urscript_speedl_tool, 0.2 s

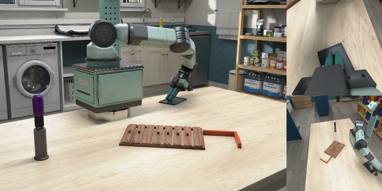R 146 461 1828, -51 71 -49, -69 1 73, 10. Camera 1243, 0 24 97, 100 -1 0

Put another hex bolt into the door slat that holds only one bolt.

speedl(in_tool([-0.004, 0.000, 0.004, 0.00, 0.00, 0.00]), a=5)
rq_move(255)
